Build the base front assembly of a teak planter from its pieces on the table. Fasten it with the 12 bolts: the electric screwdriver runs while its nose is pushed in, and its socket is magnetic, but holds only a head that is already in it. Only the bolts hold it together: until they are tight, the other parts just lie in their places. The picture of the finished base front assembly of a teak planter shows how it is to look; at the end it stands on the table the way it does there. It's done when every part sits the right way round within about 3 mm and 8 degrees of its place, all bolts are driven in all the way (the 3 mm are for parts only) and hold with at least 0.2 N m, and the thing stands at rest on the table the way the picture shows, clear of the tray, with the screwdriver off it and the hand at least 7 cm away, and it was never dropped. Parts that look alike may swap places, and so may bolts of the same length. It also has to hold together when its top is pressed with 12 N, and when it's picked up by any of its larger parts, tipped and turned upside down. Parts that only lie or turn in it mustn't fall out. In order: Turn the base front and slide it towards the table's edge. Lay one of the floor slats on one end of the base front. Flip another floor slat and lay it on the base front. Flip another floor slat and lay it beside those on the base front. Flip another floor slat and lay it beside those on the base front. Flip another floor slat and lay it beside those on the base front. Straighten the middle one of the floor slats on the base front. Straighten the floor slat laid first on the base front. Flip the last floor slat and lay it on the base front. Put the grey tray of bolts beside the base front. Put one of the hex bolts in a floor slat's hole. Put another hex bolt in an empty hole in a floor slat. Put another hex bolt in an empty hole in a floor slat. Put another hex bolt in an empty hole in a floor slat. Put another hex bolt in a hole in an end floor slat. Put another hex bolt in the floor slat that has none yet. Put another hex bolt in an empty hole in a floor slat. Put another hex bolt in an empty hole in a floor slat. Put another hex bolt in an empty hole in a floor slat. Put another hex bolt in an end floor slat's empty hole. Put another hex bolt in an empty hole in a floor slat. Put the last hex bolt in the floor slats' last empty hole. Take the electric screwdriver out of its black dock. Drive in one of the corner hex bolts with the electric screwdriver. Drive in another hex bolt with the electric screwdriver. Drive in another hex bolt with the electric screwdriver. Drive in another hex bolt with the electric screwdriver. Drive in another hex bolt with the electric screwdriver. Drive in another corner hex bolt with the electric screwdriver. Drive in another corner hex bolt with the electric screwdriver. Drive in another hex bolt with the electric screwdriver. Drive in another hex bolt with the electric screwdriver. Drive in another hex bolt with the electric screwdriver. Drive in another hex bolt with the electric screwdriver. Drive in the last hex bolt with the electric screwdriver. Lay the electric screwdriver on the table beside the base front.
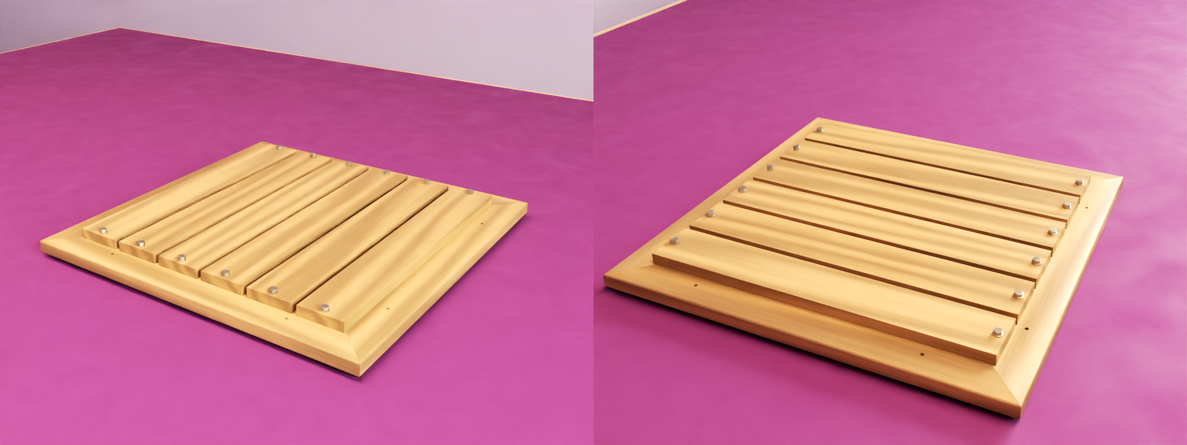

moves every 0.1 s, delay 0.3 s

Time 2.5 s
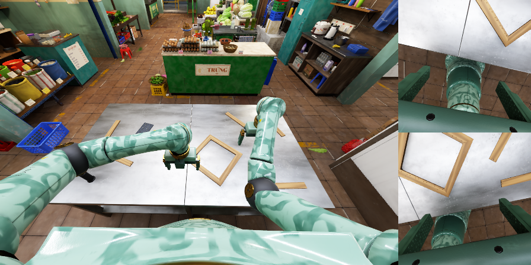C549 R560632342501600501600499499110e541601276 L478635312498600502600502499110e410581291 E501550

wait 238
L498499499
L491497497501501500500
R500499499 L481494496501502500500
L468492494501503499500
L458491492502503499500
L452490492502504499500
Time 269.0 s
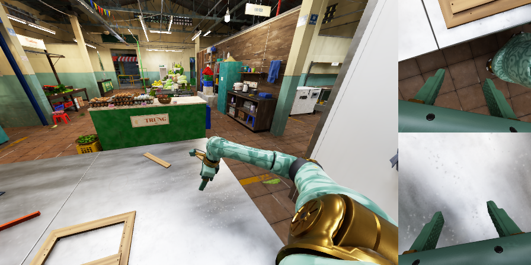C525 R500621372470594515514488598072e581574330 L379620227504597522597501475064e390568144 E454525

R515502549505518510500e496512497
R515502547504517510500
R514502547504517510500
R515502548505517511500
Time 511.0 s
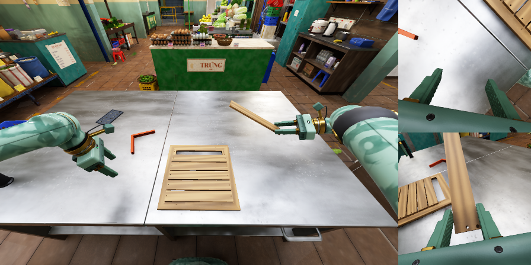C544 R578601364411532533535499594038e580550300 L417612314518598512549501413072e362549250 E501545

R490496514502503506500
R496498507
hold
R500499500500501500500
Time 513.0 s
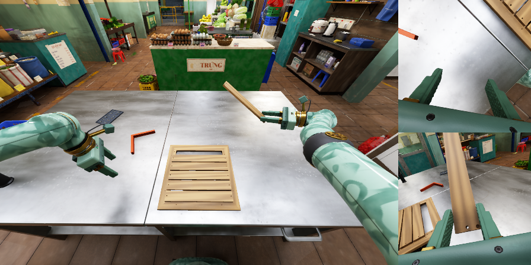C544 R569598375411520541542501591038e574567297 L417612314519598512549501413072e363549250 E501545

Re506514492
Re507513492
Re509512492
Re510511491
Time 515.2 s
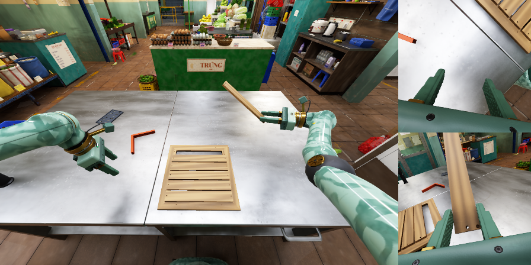C544 R567597373410517540541501591038e575582289 L420610315526596512547498412064e362549250 E501545

R462491470503491511500 L553473508505509468500
R462492469503491511500e479526478 L553472507506508467500
R459492468503491512500 L551472506507507468500
R458492469503491513500 L546472507507506469500
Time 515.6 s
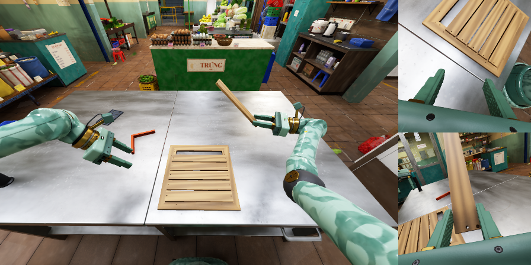C544 R553594362405503532532503595038e562594283 L440600318563577511532487406064e364552253 E501545

R457491469503491512500e478518475 L544471507507505469500
R457492470503492512500 L544470505507505468500e520541511
R460492470503492511500e483515474 L545469504508504468500e530556509
R462493469502492511500 L545470506508503467500e543568508
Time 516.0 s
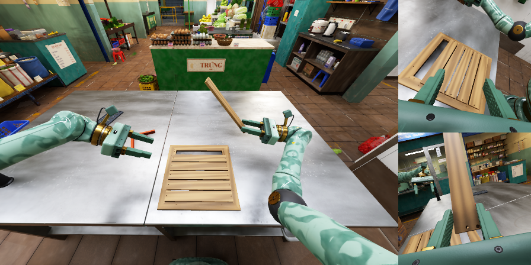C544 R535591349403486521520504598038e552603272 L460588321591540509516485402064e368562258 E501545

R463494469502492511500e489513474 L544470507508503467500e557571506
R462492469503492511500e491511474 L542470506508502468500e569567503
R470493475502493509500e495508480 L534474504506501474500e565552500
R483495483501496506500 L523481503504500482500e551534499
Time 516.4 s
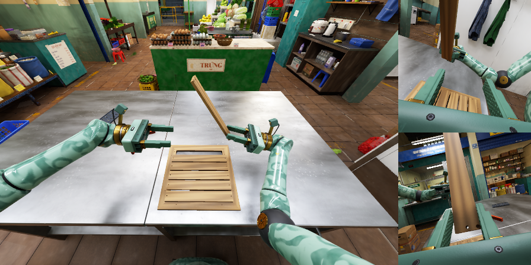C544 R519588336405471510509503600038e545609261 L479575324600495505504493400064e385587263 E501545

R492498492501498503500 L512489502502500490500
R497499497e503501498
hold
L500499500500500499500
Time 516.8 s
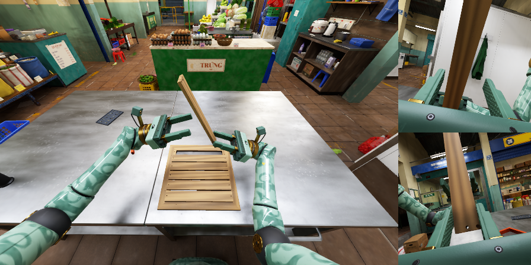C544 R508586328408461502501501600038e543612255 L490566326593464501501500400064e404601263 E501545

hold
hold
L500500499
hold
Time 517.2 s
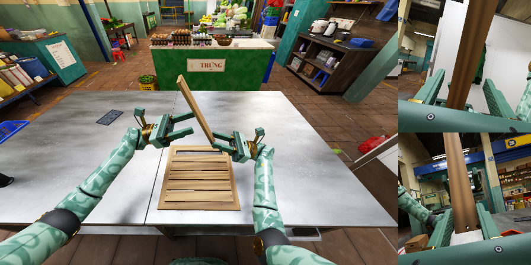C544 R508586327408460501501501600038e544612255 L491565326592461501501500400064e407603263 E501545

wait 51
L503498500
L506497500501501499500e511504502
L509496500502501499500
L510496500e515505502
L508496500501500499500
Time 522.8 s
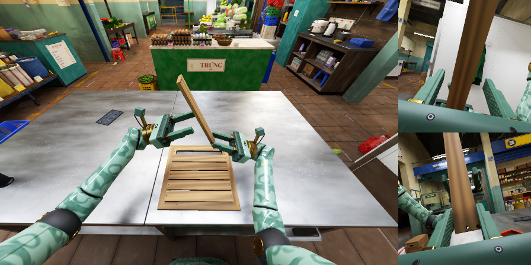C544 R508586327408460501501501600038e544612255 L492565326592460501501500400064e408603263 E501545

L506497499e511504500
L504498499
hold
hold
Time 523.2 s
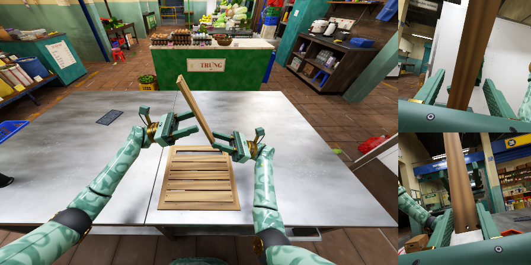C544 R508586327408460501501501600038e544612255 L495563327591459499500502400064e413605264 E501545

L500499500500500500460
L500499500500500500460
L500500499500500500460
L500500499500500500490
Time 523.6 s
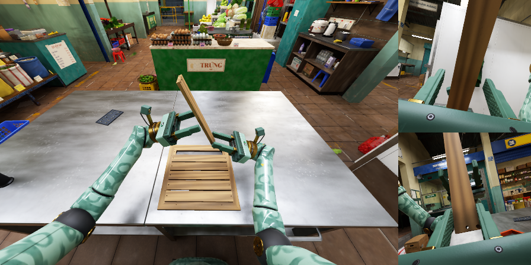C544 R508586327408460501501501600038e544612255 L496563327591459499500503400051e415605264 E501545

L500500499500500500490
L500499499500500500490
hold
hold
L500500500
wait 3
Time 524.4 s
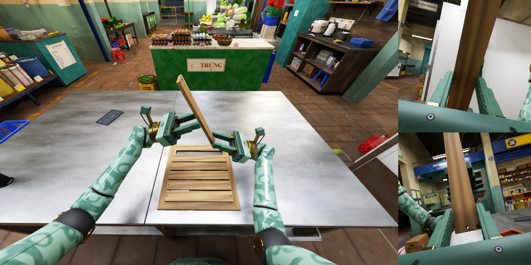C544 R508586327408460501500501600038e544612255 L496563327591458499500503400038e415605264 E501545

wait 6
R500499499500500500526
hold
hold
hold
hold
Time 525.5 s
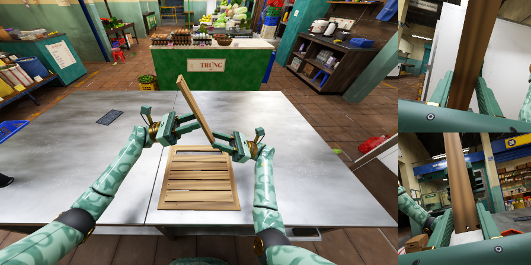C544 R508586327408461501501501600064e544612255 L496563327591458499500502400038e415605264 E501545

R505501500
R511504500
R523508499500500499500
R533513497499500497500
R536515496498500492500
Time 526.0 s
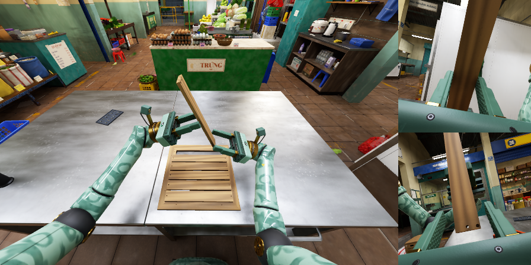C544 R510587327408461501501501600064e546612255 L496563327591459499500502400038e415605264 E501545

R534514495496501485500e533502495
R531513494494501479500
R529512493493502474500
R530512492492502471500 L501503501500500504500e501500501
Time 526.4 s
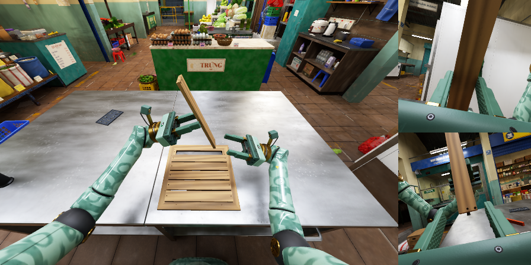C544 R524593326404472503502504600064e559614254 L496563327591459499500502400038e415605264 E501545

R532514490492503470500 L501509504500500508500e500499503
R533515490492504470500e541491492 L502517507500500516500
R531513491492505470500 L503526509500500523500
R531511492492505470500 L503531511501500528500
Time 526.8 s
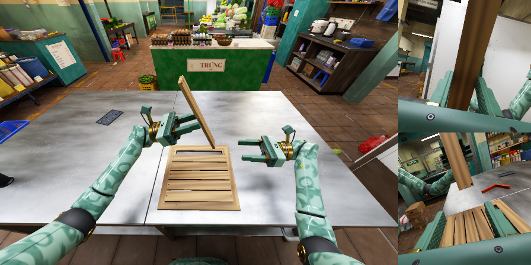C544 R535597323400507506507512599064e572613251 L496564327592462499500502400038e415605264 E501545

R533512491492506470500e540482496 L503533512501500530500
R536511491493507470500 L502533512500500531500
R536510491494507471500 L500532512500500530500
R536510490494507472500e532478497 L499532512501499529500
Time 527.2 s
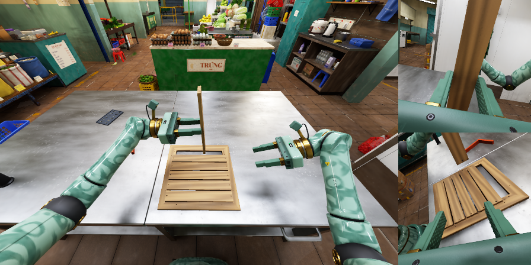C544 R551604319417555510524517596064e594606248 L499577332600500498498502400038e407596273 E501545

R535510490495507472500 L499532513501499530500
R535510490495508472500 L499533514501499531500
R535508491496508473500e525475498 L499532514501499531500
R528505492497506479500 L499532514501499531500
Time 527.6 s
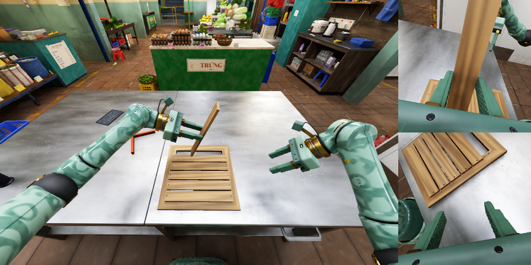C544 R566609316449585512540511591064e608597246 L499592337590543499498501400038e404584283 E501545

R518502494498504486500 L498532514501499531500
R509501497499502493500 L498531513501499531500
L498530513501499531500
L497529513501499530500
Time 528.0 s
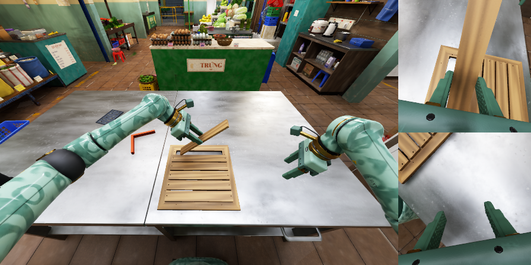C544 R578611313479597512551500586064e616588246 L498607344562578500499501400038e413573293 E501545

L497527511501499528500
L497526510501500525500
L498525508501500521500
L499525505501500514500
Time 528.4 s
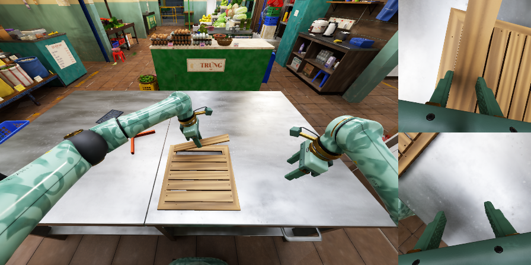C544 R578611312481598512551500586064e617588246 L497620349524597501500501400038e430565300 E501545

L500524502501500507500
L501519500
L500512499
L500506499
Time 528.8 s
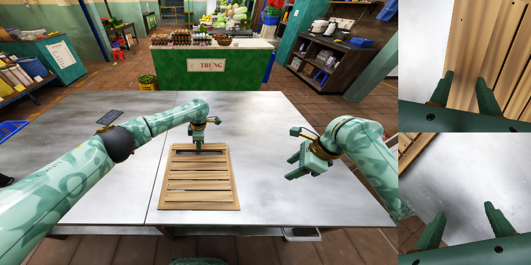C544 R578611312481598512551500586064e616588246 L496630352501600502500502400038e445565300 E501545

hold
hold
hold
hold
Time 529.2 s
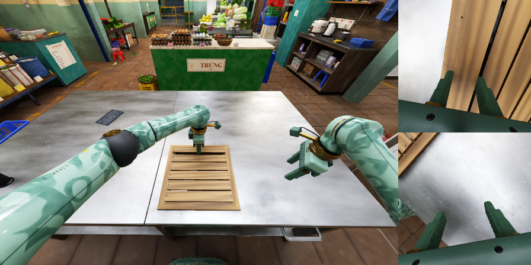C544 R578611312481598512551500586064e617588246 L496634352501600502500502400038e446567299 E501545

L500499499
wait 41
L500500499
L500501499499500500500
L500502499498500500500
L501503498497500499500
L501504498497500499500
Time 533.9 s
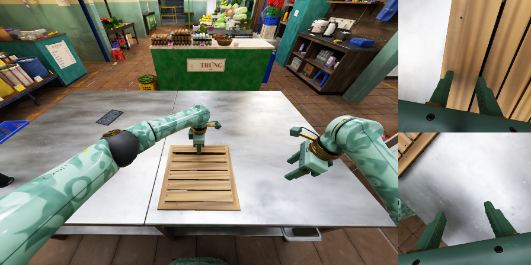C544 R578611312481598512551500586064e616588246 L496634352501600502500502400038e446567299 E501545

L500504499
L500503499499500500500
hold
hold
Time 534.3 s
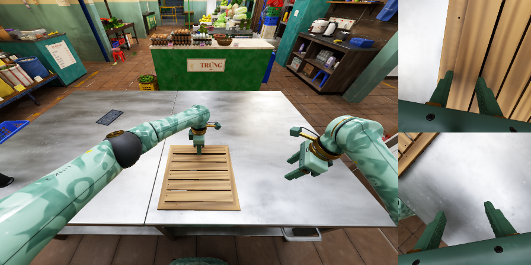C544 R578611312481598512551500586064e616588246 L496636352502600497500497400038e449568299 E501545

hold
L500501500
hold
hold
hold
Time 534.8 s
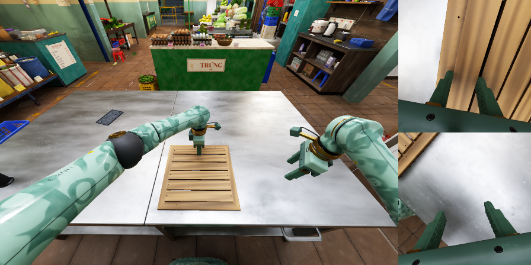C544 R578611312481598512551500586064e617588246 L496636352502600497500497400038e449568299 E501545

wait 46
L500499499
L500498499
hold
L500500500
hold
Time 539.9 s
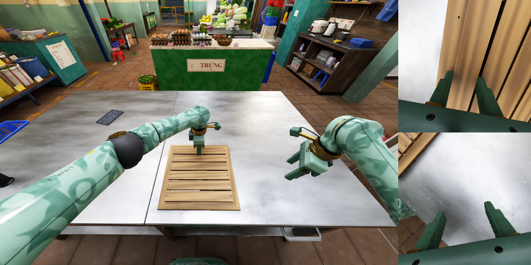C544 R578611312481598512551500586064e617588246 L496636351502600497500497400038e449568298 E501545

hold
hold
hold
hold
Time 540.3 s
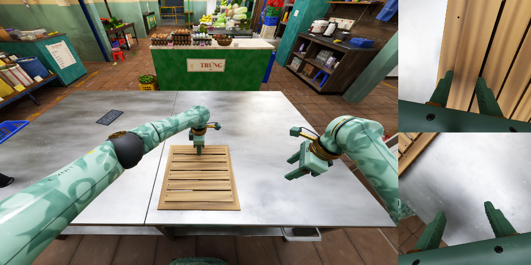C544 R578611312481598512551500586064e617588246 L497636352502600497500497400038e449568298 E501545

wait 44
L500500499500500499514
L500500499500500499509
hold
hold
L500499500
L499494499
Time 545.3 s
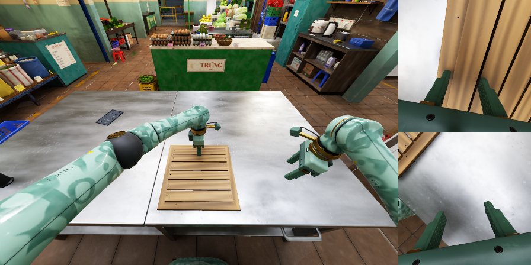C544 R578611312481598512551500586064e616588246 L497636351503600497500497400047e449568298 E501545

L499487499
L497478498
L495472496501499500525
L485475492501497499500
L473482487501494498500
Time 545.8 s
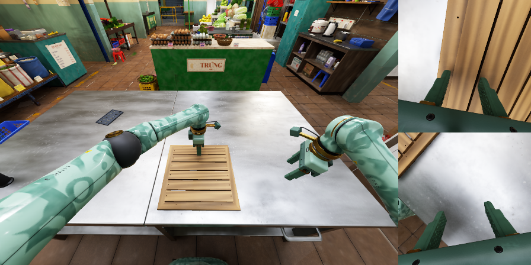C544 R578611312481598512551500586064e616588246 L496633351503600497500497400047e445566299 E501545

L460487482501493498500
L453490478501492498500
L451492477501491497500
L453493478501491497500
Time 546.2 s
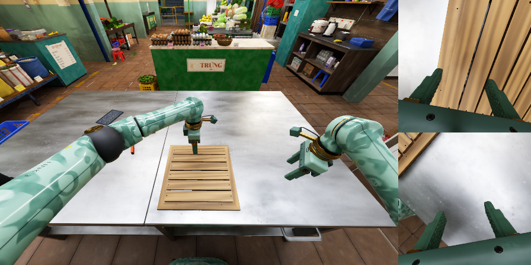C544 R578611312481597512551500586064e616588246 L488623347505600500505499400072e427565300 E501545

L452494479500491497500
L451493480500491497500
L451493479501491497500
L453493477501492497500
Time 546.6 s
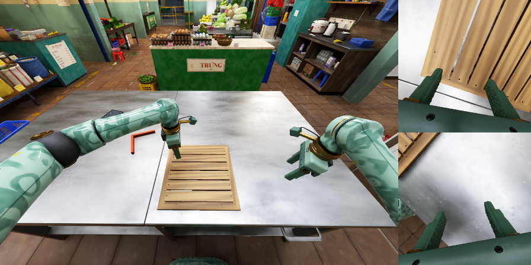C544 R578611312481597512551500586064e617588246 L468620338509600504518502402072e402564292 E501545

L453493476500492497500
L452494476500491497500
L454493477500491497500
L455490479501492497500
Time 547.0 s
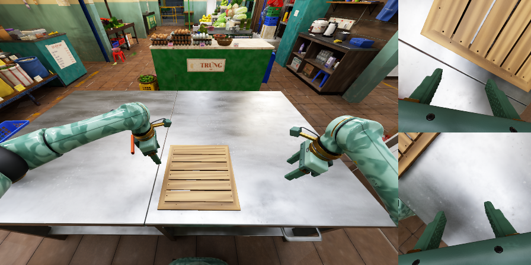C544 R578611312481597512551500586064e617588246 L448617329513599507530503405072e382561278 E501545

L457489480501492497500
L461491481500492497500
L470493485500494497500
L480496490500496498500
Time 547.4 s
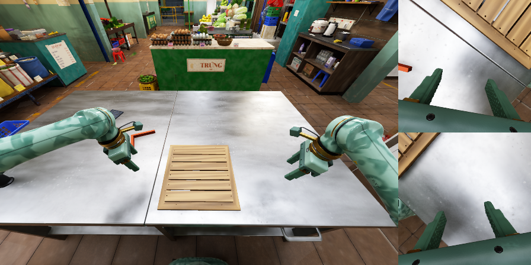C544 R578611312481597512551500586064e617588246 L429613320516598511542503409072e367556260 E501545

L490498495
hold
hold
hold
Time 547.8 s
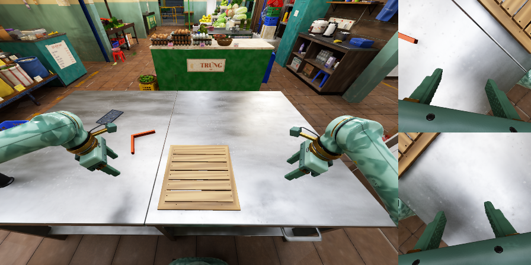C544 R578611312481597512551500586064e617588246 L418611314519597513549502413072e363551250 E501545

hold
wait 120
B499504496
B498513485
B497525470
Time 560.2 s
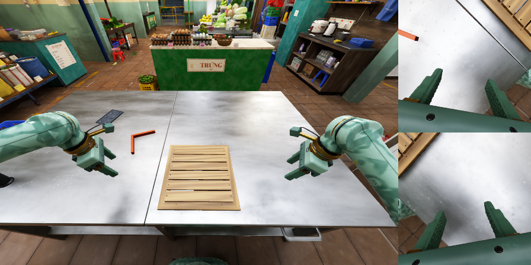C544 R578611312481598512551500586064e617588246 L417611314519597513549502413072e363551250 E501545

B496535457
B496542450
B496545447
B496543449
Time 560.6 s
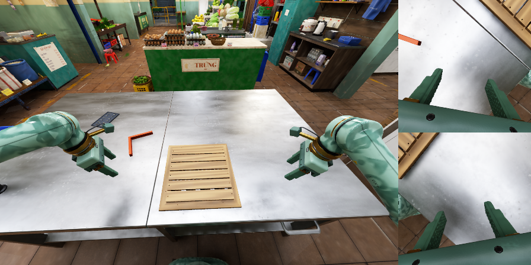C544 R578611312481597512551500586064e616588246 L417611314519597513549502413072e362551250 E501545

B496537456
B497527468
B498515482
B498508490
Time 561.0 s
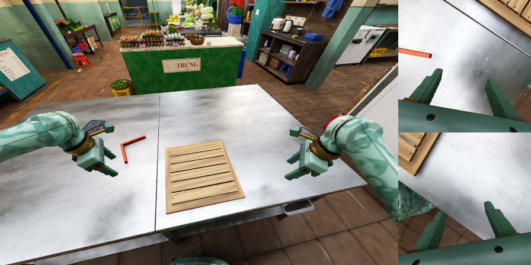C544 R579611312481598512551500586064e617588246 L417611314519597513549502413072e363551250 E501545

B495511485
B491521473
B488530462
B486537454
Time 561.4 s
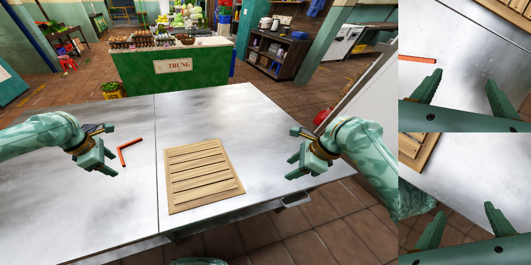C544 R578612312481597512551500586064e616588246 L417611314519597512549502413072e362551249 E501545

B485539450
B485539449
B486536454
B488529463
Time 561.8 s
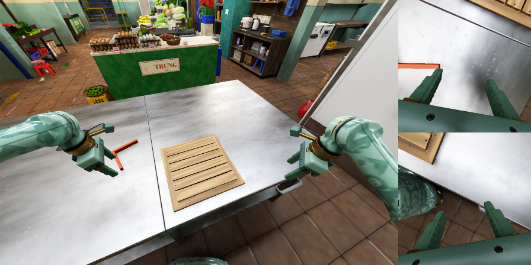C544 R578611312481598512551500586064e617588246 L417611314519597513549502413072e363551250 E501545

L500500500 B492519475
B496509488
B496507490
B490513482
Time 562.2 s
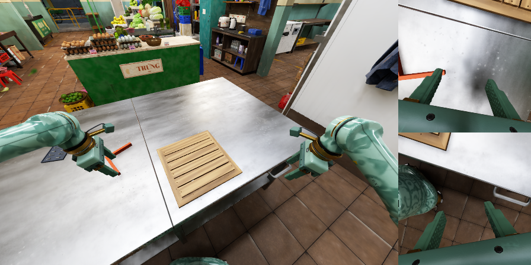C544 R579611312481598512551499586064e618588248 L417611314519597513549502413072e364551249 E501545

B484522469
B480529458
B477533451
B475534449
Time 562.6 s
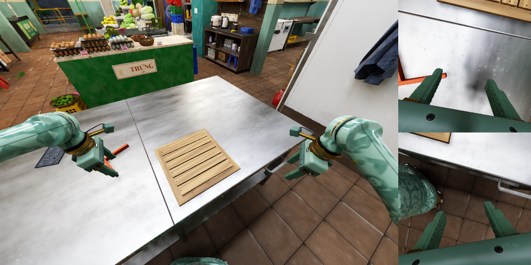C544 R578611312481597511551500586064e616588246 L417611314519597512549502413072e362551250 E501545

B477533452
B480529458
B484522468
B490513481
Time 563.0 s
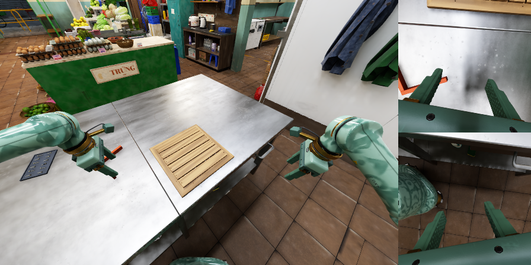C544 R578611313481597512551500586064e616588246 L417611314519597513549502413072e362551250 E501545

hold
hold
hold
hold
